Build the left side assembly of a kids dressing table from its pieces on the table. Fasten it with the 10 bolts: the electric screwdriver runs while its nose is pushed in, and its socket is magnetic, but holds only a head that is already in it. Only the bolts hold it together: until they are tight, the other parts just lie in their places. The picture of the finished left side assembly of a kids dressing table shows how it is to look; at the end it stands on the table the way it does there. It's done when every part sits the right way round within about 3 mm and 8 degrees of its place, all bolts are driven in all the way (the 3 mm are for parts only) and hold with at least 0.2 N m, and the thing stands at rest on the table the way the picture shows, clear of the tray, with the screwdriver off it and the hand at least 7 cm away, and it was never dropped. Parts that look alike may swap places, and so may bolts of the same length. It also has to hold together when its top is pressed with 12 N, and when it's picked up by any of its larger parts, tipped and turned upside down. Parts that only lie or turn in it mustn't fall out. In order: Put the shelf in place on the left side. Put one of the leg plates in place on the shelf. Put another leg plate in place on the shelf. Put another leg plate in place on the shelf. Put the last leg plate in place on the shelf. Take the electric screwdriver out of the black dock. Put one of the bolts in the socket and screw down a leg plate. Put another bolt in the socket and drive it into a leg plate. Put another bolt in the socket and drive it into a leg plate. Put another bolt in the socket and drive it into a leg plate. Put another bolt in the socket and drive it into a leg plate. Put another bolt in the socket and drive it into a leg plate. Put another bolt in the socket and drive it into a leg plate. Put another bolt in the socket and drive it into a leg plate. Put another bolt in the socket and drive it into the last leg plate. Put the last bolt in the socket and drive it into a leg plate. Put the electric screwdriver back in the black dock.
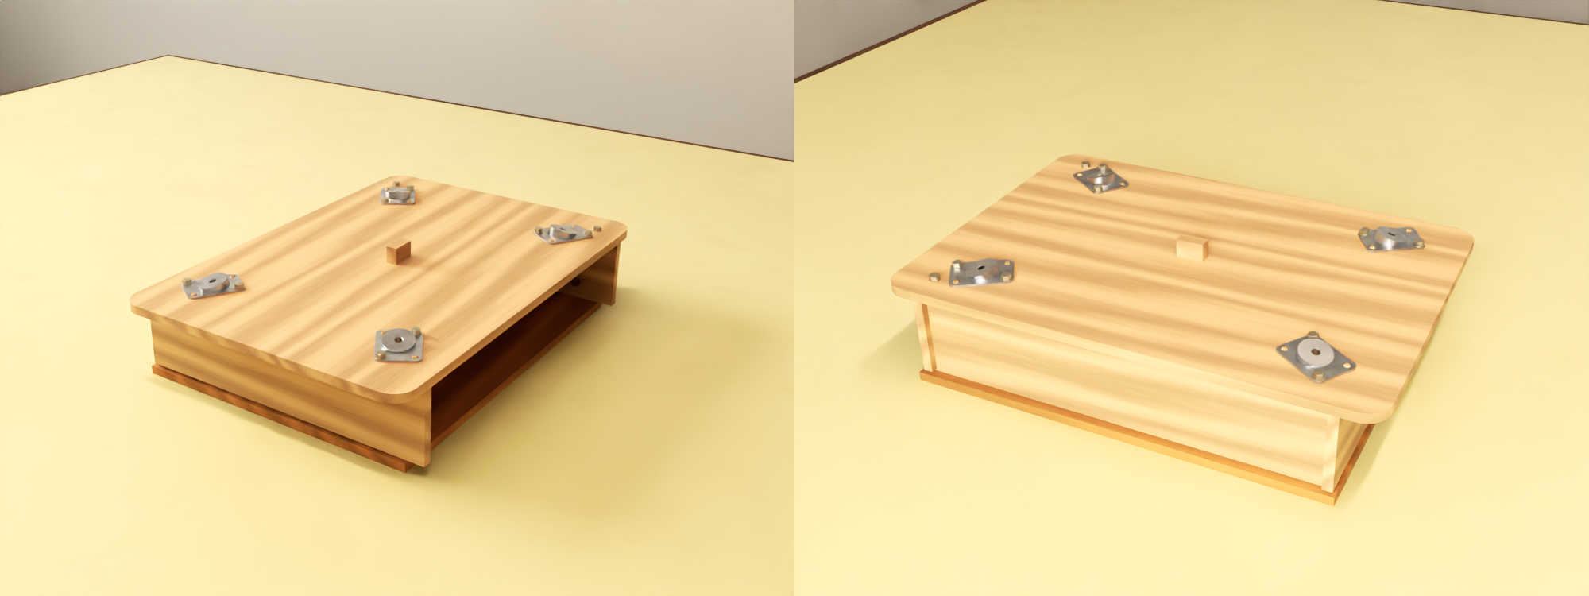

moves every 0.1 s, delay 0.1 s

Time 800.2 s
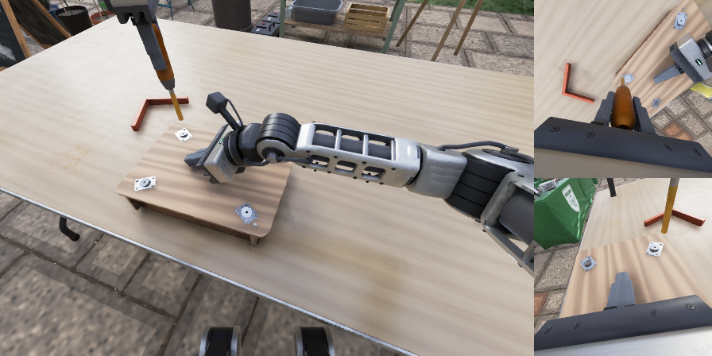C552 R459592332419552526530499595000e573564295 L451555357502600500518500402030e413516298 E500552

R501482500499500499507 L500483500
R511475497499500497500 L500480500
R524476493498500494512 L500483500
R534481490497500491500 L500490500
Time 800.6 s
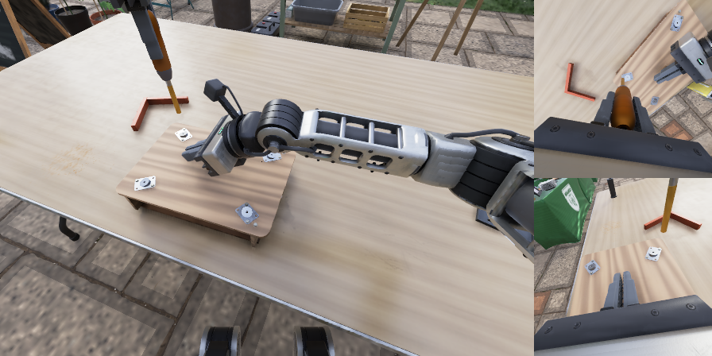C552 R463584331421555526530500595012e577557297 L451548358502600500518500402030e414512298 E500552

R541485488497500490508
R545487488496500489500 L500499500
R546487488496500488507
R546487488496499488500
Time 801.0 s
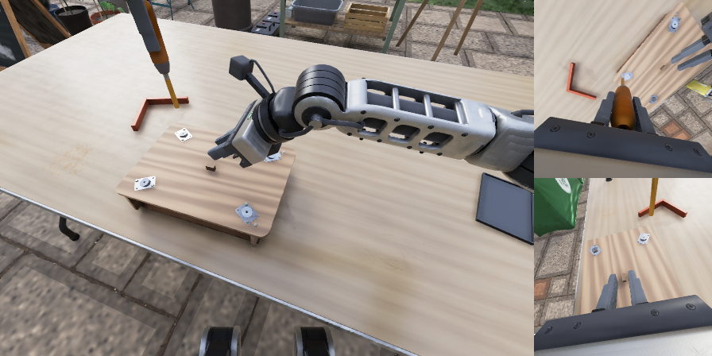C552 R479578326429567523531500595020e587550296 L451547357502600500518500402030e415512298 E500552

R547487487496499488507e528474489
R548487487496500488500
R548487487496500488505
R548486487496499488500
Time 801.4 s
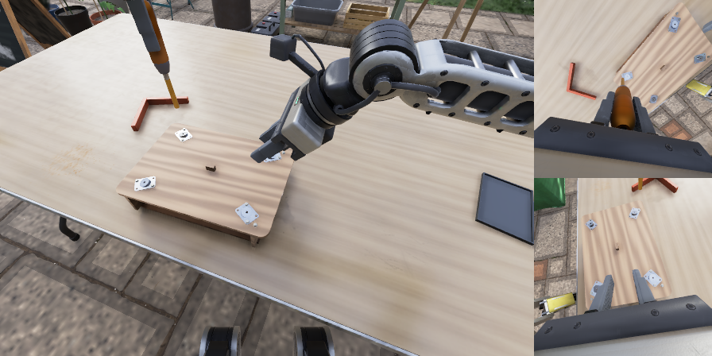C552 R502572320444581519531499595039e602538289 L451547358502600500518500402030e415512298 E500552

R548486488496500488500
R548486488496500488500
R548486488496500488500
R548487488496499488500
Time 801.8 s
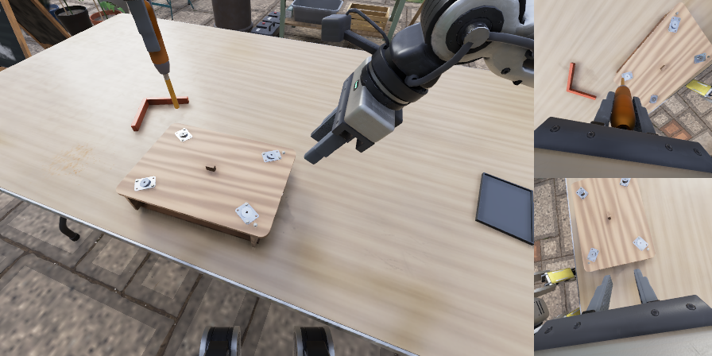C552 R520567316457589515531499595039e610532282 L451547358502600500518500402030e415512298 E500552

R548487488495499488504
R548487488495500488500
R548487488496500488497
R548486488496500488500
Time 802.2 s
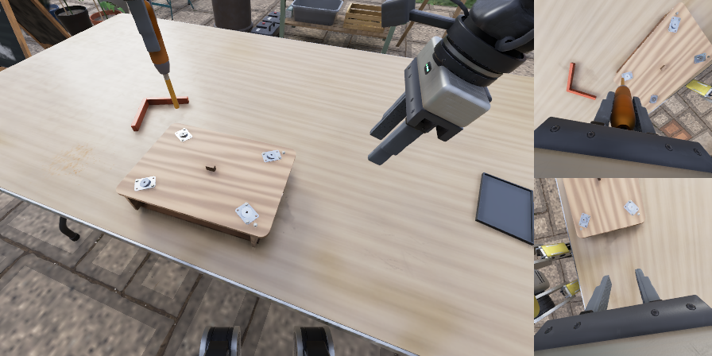C552 R541561310473596509530500595043e618528273 L451547358502600500518500402030e415512298 E500552

R548485488496500488500e511490479
R545486489496500488500
R540488490496500489500
R531491492497500492500
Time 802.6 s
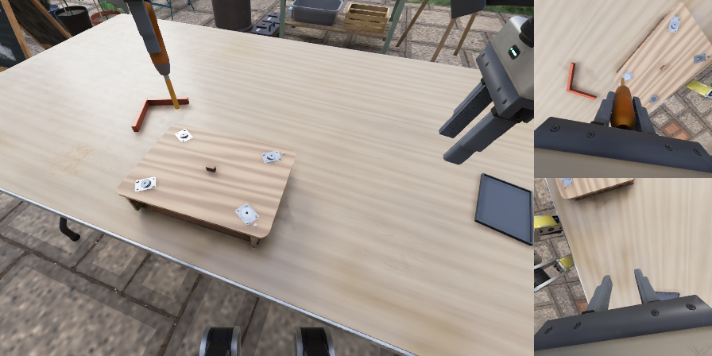C552 R562555305491600503531500595040e623525264 L451548358502600500518500402030e414512298 E500552

R522493495498500495500
R512496497499500497500
hold
hold
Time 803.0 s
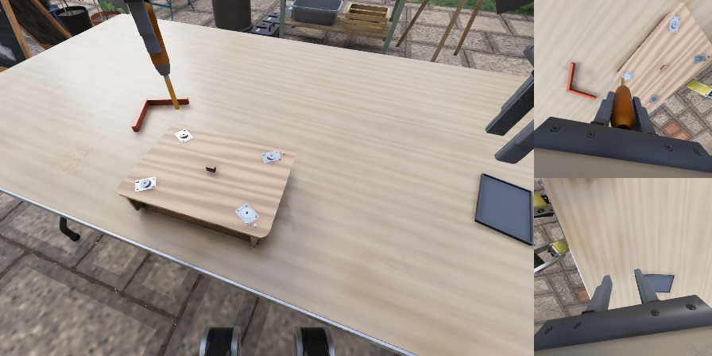C552 R572552302499600500531500595040e624524259 L451548358502600500518500402030e414512298 E500552

hold
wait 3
B499500502
R498500502500499500500 L497499499500499500500 B497500508
R495500504500498500500 L491499497500498500500 B493500517
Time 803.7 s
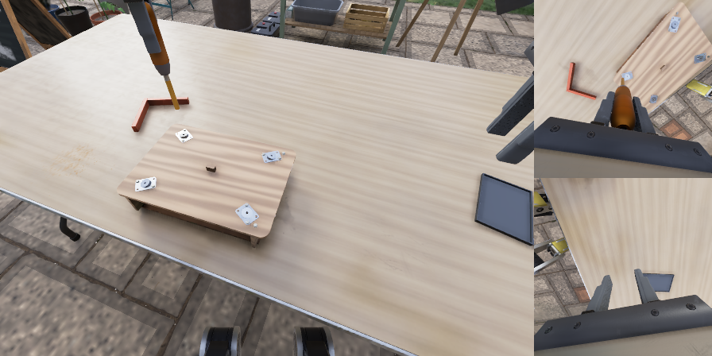C552 R572552302499600500531500595040e624524260 L451548357502600500518500402030e414512298 E500552

R491500507500497500500 L485499494500497500500 B489500527
R488500508500496500500 L481499492500496500500 B485500536
R487500509500496500500 L481499492500496500500 B482499544
R488499509501496500500 L482499492500496500500 B478499551
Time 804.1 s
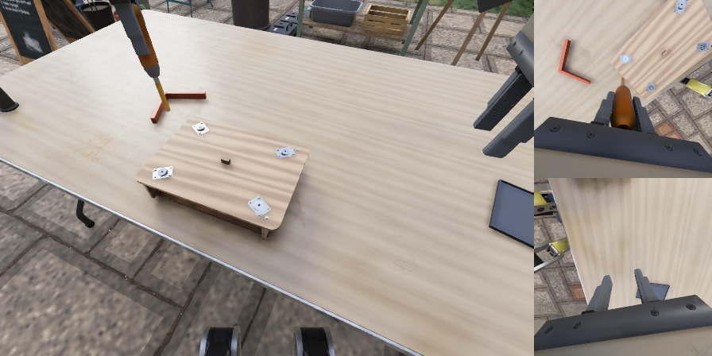C552 R568552306499600500526501597040e621524267 L445548355501600500523500403030e406513292 E500552

R489499508501496500500 L483498492500497500500 B475499559
R489499507500497500500 L483498492500497500500 B473498565
R490500506500497500500 L485499493500497500500 B471498570
R492501505500497500500 L489499494500497500500 B470498574
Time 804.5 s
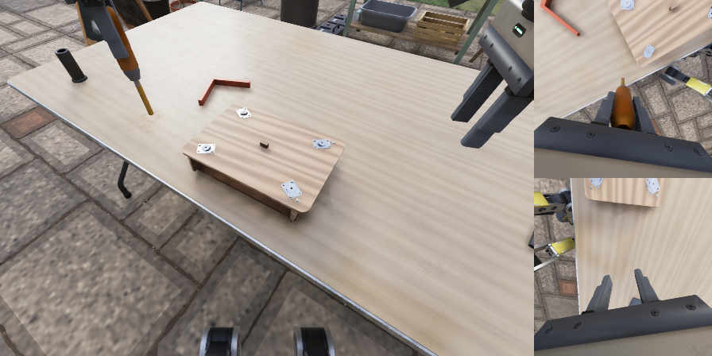C552 R563552309499600500521500598040e619523270 L438548352501600500527500404030e403513292 E500552

R493500504 L490498494 B469498577
R494500503501499500500e497496504 L491499496500498500500 B468497579
R497500502501499500500 L495499497 B467497579
R498499501500499500500 L497499498 B467498579
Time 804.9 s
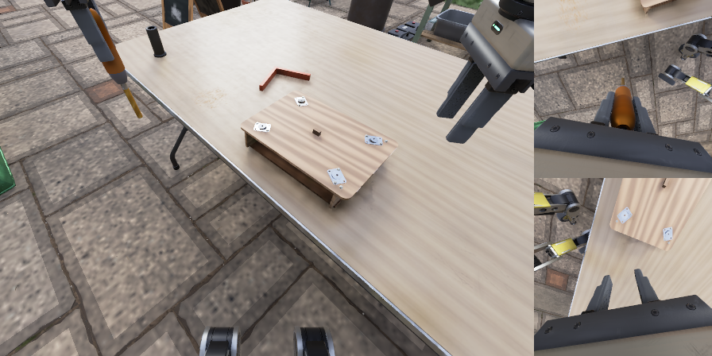C552 R560553311500600500518500598040e615523275 L433548350502600501531500405030e397514284 E500552

R499500500 B468498577
R501500499 L501499501 B469498575
R504500498 L506499502 B471498571
R506500497501501500500 L508499503500502501500 B473498566
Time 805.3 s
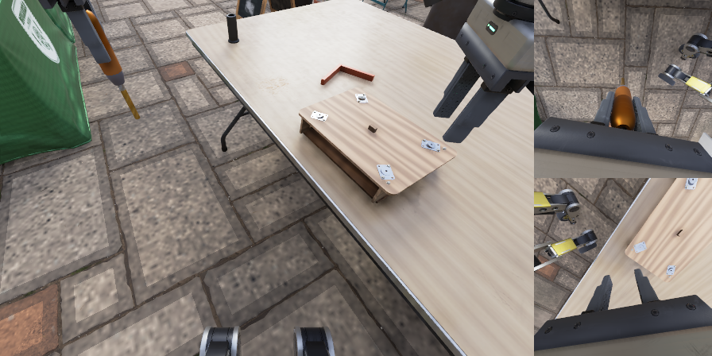C552 R559553311500600500517500599040e617523274 L432548350502600501531500405030e399514289 E500552

R507500496500502500500 L510499504 B476498559
R508500495500503500500 L512499505500502500500 B479499553
R510500494500503500500 L514499506500503500500 B481499545
R510501493500503500500 L514500507500503500500 B484500537
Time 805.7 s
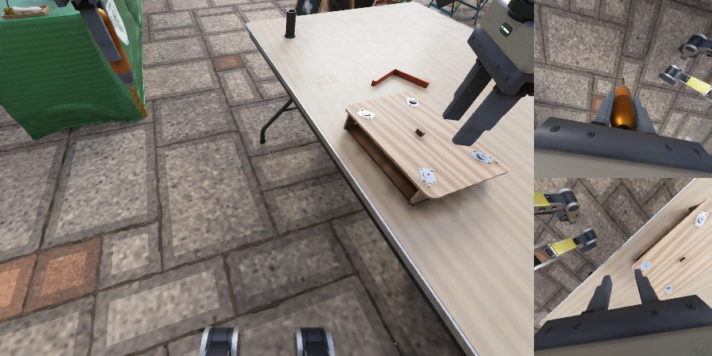C552 R562552310500600500520500598040e618523271 L437548352501600501529500404030e402514292 E500552

R511501492500503500500 L517499507500504500500 B488500528
R512500492500504500500 L518499508500504500500 B493500519
R513500491500504500500 L520500508500504500500 B497500510
R513500491500504500500 L520499508500504500500 B501500503
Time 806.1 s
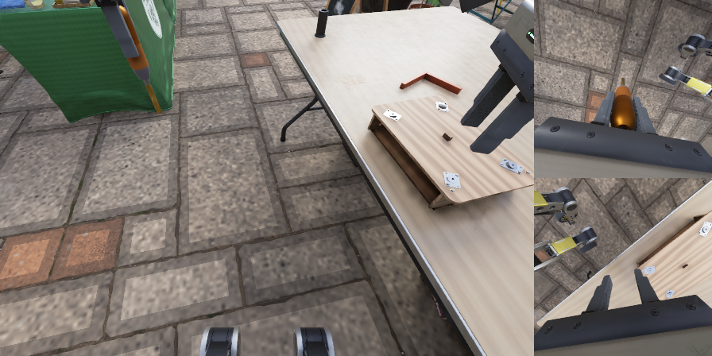C552 R567553306500600500525500597040e622524266 L444548355501600500523500403030e408513295 E500552

R511500492500504500500 L517499506500503500500 B508500500
R507500494 L512499504500502500500 B517500499
R503501498499501500500 L506500504 B525500500
R501501500 B533500500
